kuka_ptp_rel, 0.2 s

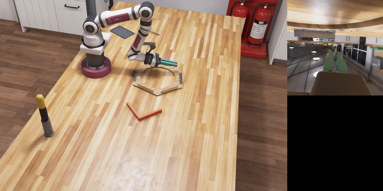R joints -6 64 137 131 120 -41, 441 83 69, 94 25 -22, -25 97 4, 6. Camera 603 -1361 1107, -17 73 -66, 97 25 2

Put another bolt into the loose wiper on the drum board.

PTP_REL {A1 0.88, A2 3.57, A3 -5.11, A4 2.15, A5 -1.90, A6 0.03}
GRIP(0.0)
